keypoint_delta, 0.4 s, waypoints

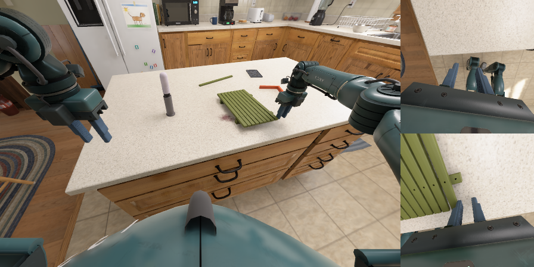R 391 392 516, 0 100 0, 95 0 30, 22. L -263 246 234, 0 100 1, 100 0 0, 40. Base. Head 0 45. Camera 433, 0 71 71, 100 0 0

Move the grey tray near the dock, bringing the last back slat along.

R502497501501501499501501499 B500500500 E499500
